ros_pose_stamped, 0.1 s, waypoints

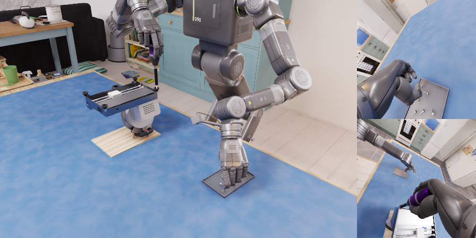R 427 80 338, -6 1 -100, 34 94 -1, 28, tips 17 27 125, 23 70 125, 7 70 125, -10 43 56, -22 42 51. L 496 464 36, 2 3 -100, -70 -71 -4, 4, tips 17 -33 106, 18 -61 108, 6 -43 74, -10 -40 66, -21 -39 60. Base. Camera 1058 834 621, -62 -62 -49, -71 70 0
right_pose: {position: {x: 0.4273, y: 0.0796, z: 0.3378}, orientation: {x: -0.170, y: -0.985, z: 0.001, w: 0.028}}
right_gripper: {position: 0.0284}
right_thumb: {thumb_x: 0.0166, thumb_y: 0.0267, thumb_z: 0.1247}
right_index: {index_x: 0.0229, index_y: 0.0704, index_z: 0.1246}
right_middle: {middle_x: 0.0066, middle_y: 0.0698, middle_z: 0.1249}
right_ring: {ring_x: -0.0100, ring_y: 0.0430, ring_z: 0.0558}
right_little: {little_x: -0.0218, little_y: 0.0417, little_z: 0.0507}
left_pose: {position: {x: 0.4956, y: 0.4643, z: 0.0361}, orientation: {x: -0.925, y: 0.380, z: -0.006, w: 0.017}}
left_gripper: {position: 0.0037}
left_thumb: {thumb_x: 0.0175, thumb_y: -0.0334, thumb_z: 0.1065}
left_index: {index_x: 0.0181, index_y: -0.0609, index_z: 0.1081}
left_middle: {middle_x: 0.0063, middle_y: -0.0434, middle_z: 0.0741}
left_ring: {ring_x: -0.0097, ring_y: -0.0403, ring_z: 0.0661}
left_little: {little_x: -0.0213, little_y: -0.0387, little_z: 0.0595}
base: {forward: 0.0000, left: 0.0000, turn_left: 0.000}

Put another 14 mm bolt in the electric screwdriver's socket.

right_pose: {position: {x: 0.4264, y: 0.0800, z: 0.3381}, orientation: {x: -0.170, y: -0.985, z: -0.003, w: 0.025}}
right_gripper: {position: 0.0141}
right_thumb: {thumb_x: 0.0196, thumb_y: 0.0587, thumb_z: 0.1117}
right_index: {index_x: 0.0207, index_y: 0.0533, index_z: 0.1196}
right_middle: {middle_x: 0.0063, middle_y: 0.0536, middle_z: 0.1187}
right_ring: {ring_x: -0.0102, ring_y: 0.0432, ring_z: 0.0564}
right_little: {little_x: -0.0213, little_y: 0.0414, little_z: 0.0508}
left_pose: {position: {x: 0.4954, y: 0.4643, z: 0.0362}, orientation: {x: -0.923, y: 0.384, z: -0.007, w: 0.019}}
left_gripper: {position: 0.0028}
left_thumb: {thumb_x: 0.0175, thumb_y: -0.0338, thumb_z: 0.1060}
left_index: {index_x: 0.0181, index_y: -0.0601, index_z: 0.1079}
left_middle: {middle_x: 0.0063, middle_y: -0.0430, middle_z: 0.0736}
left_ring: {ring_x: -0.0097, ring_y: -0.0403, ring_z: 0.0662}
left_little: {little_x: -0.0213, little_y: -0.0390, little_z: 0.0591}
base: {forward: -0.0002, left: 0.0003, turn_left: 0.000}
